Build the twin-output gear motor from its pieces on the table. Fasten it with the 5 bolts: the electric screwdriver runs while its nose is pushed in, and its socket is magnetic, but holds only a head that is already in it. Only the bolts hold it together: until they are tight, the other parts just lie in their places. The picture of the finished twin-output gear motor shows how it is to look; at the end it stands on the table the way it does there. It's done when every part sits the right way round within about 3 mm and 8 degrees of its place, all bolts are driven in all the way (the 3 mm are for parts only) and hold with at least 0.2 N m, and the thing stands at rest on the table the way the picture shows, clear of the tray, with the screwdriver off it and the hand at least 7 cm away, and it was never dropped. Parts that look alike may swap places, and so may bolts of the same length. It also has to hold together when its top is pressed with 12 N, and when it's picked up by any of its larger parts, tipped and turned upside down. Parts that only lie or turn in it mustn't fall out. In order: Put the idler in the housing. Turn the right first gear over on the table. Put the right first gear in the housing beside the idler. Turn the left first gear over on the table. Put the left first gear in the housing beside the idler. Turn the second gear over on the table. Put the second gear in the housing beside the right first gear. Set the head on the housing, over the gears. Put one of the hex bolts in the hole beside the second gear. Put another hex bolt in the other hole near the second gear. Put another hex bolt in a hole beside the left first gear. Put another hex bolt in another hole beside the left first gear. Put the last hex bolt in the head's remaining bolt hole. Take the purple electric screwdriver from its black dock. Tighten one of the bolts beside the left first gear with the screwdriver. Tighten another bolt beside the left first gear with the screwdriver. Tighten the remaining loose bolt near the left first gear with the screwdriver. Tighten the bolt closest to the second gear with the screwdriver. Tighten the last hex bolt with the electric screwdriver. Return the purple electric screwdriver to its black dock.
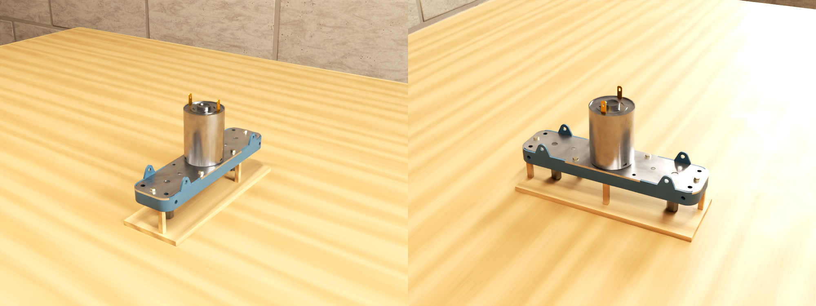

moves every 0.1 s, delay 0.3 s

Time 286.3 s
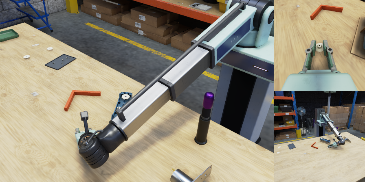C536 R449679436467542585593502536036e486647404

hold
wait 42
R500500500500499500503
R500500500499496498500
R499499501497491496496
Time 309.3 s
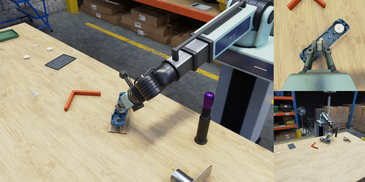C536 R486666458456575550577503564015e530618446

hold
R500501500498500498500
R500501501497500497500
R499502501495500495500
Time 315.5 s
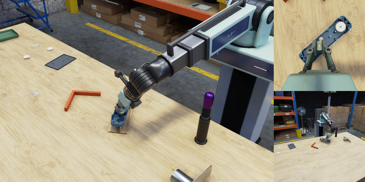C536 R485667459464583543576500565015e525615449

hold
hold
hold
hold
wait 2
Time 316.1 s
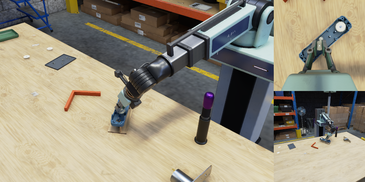C536 R485667459464583543576499565015e525615449

hold
hold
hold
hold
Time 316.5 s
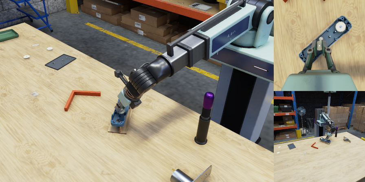C536 R485667459464583543576499565015e525615449

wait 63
R500501500
hold
R500502500
hold
R500500500
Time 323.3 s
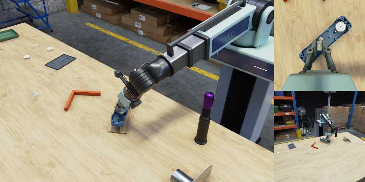C536 R485667459464583543576499565015e525615449

hold
hold
hold
hold
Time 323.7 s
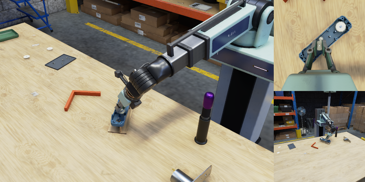C536 R485667459464583543576499565015e525615449

hold
R500499500501500500500
R499499500502500500500
hold
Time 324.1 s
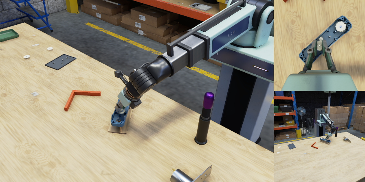C536 R485667459464583543576499565015e525615449

R499499500
hold
hold
hold
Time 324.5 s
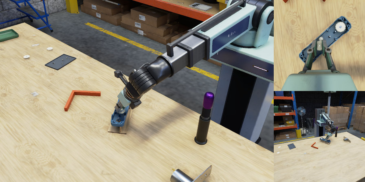C536 R485667459464582544576498565015e525615448

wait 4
R500501501499500499500
R500501501497501498500
R500502502496502497500
hold
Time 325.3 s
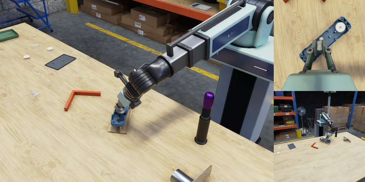C536 R485666458464582544576498565015e525615448

R499502501
R500500500
hold
hold
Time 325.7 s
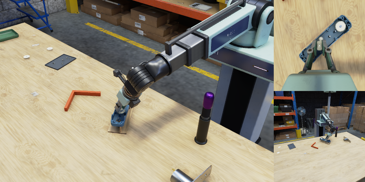C536 R485667459467585542577499564015e523614450

hold
hold
hold
hold
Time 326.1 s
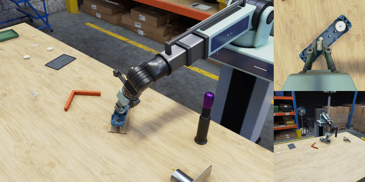C536 R485667459467585542577499563015e523614450

R500499501498499499500
R499499501496497498500
R499499501496497498500
hold
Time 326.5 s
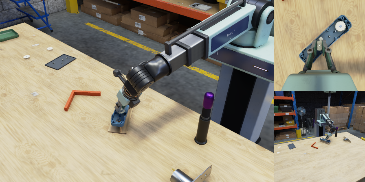C536 R485667459467585542577499563015e523614450

hold
hold
hold
hold
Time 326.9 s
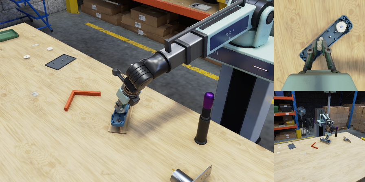C536 R485667459468587537575500566015e523613452

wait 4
R500500500501500501500
R501501499502500502500
R501501499502500502500
R501502499
R500502500
R500502500
R500502500
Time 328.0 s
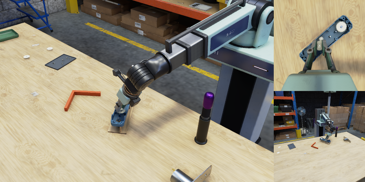C536 R485667459467586539575500566015e524613451

R500502500
R500502500
R500502500
R500502500
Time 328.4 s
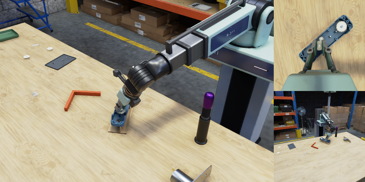C536 R485667459466586539575500566015e524614451

R500503500
hold
R500500500
hold
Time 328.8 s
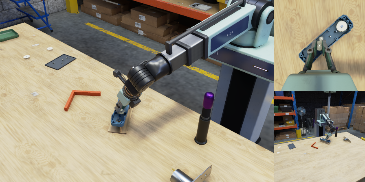C536 R485668459466586539575500566015e524614451

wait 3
R500500500500500500515
R500500500500500500505
hold
hold
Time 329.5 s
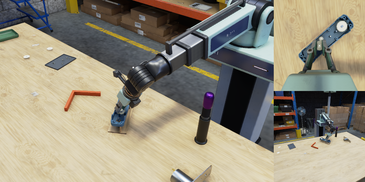C536 R485668459466586539575500566015e524614451

hold
hold
hold
hold
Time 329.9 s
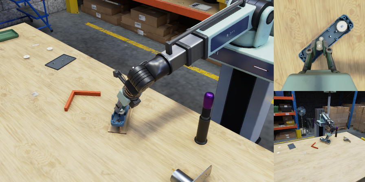C536 R485668459466586539575500566020e524614451

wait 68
R500499500
R500496500
R500492500
R500487500
R500484500
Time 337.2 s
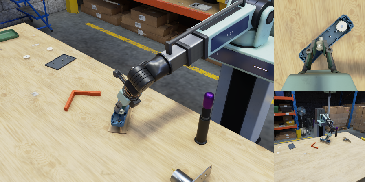C536 R485668459466586539575500566020e524614451

R500484500
R500488500
R500493501
hold
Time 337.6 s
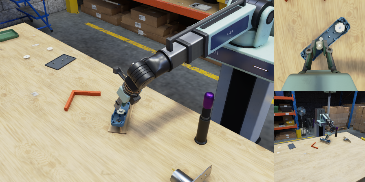C536 R485663459466586539575500566020e524610451

hold
hold
hold
hold
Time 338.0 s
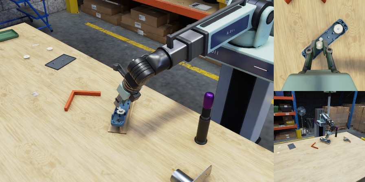C536 R485661459466586539575500566020e524608451

hold
B500494500
B500484500
B500472500
B500462500
B500454500
B500446500
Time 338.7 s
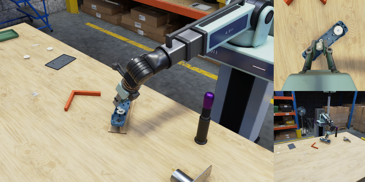C536 R483661461466585539575500566020e522608453

B500440500
B500437500
B500436500
B500436500
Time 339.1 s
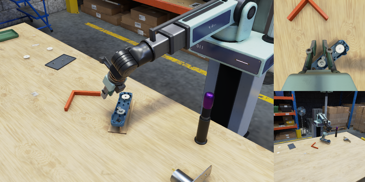C536 R469661475466586539575500566020e508608467

B500438500
B500443500
R500500499 B500450500
R500500499500500501500 B500457501
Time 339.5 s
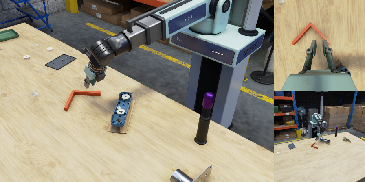C536 R448661494466586539575500566020e487608487

B499466501
B499477500
B501488499
R501500499500500500500
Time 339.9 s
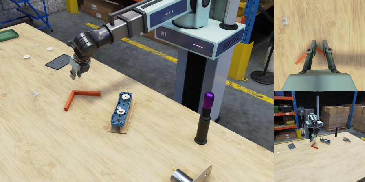C536 R431661510466586539575500566020e471608502

hold
hold
hold
hold
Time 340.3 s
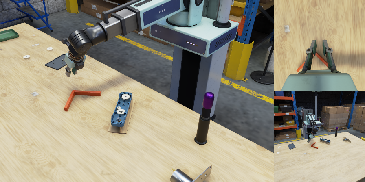C536 R426661515466586539575500566020e466609507

R500500500
hold
hold
hold
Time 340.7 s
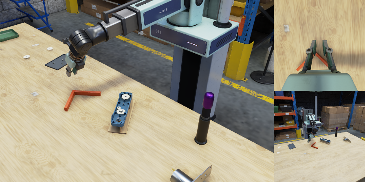C536 R427661515466586539575500566020e466608507

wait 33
R499500501
R495501505
R489501510499500499504
R479503521497499497500
R469503530496499496507
R459504538495499496500
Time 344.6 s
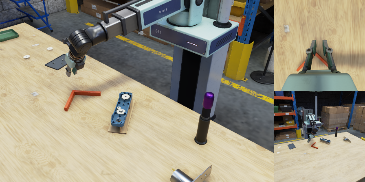C536 R426661515466586539575500566020e466609508

R453503543494499495504
R450503546494498495500
R450503548494498495505
R450504548494498495500
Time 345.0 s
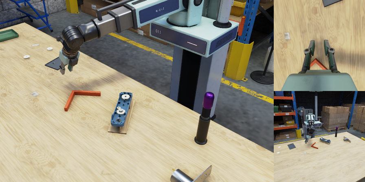C536 R415662526469589534575500566033e452608520

R449504548494499495505
R449504548495499495500
R449504547495498495504
R450505548495498495500
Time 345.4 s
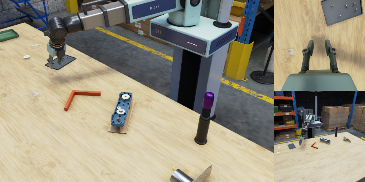C536 R400663540474592528574501568036e439607533

R451505549494498495500
R450505549494499495500
R450504548494499495500
R449504547495499494500
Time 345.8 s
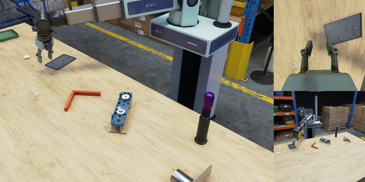C536 R383665556479596521572500569044e419607549

R449504546495498494505
R450504546495498495500
R453506545495498495500
R460509540496499496500
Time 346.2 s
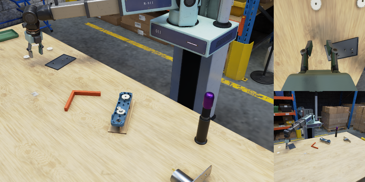C536 R366666573485598514571501570044e399608566

R469512532496499496505
R480512520498500498505
R489509511499500499495
R495506504
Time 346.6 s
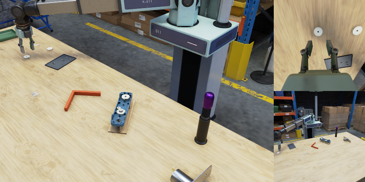C536 R350668588491599508570500572044e380609583

hold
hold
R500500500
hold
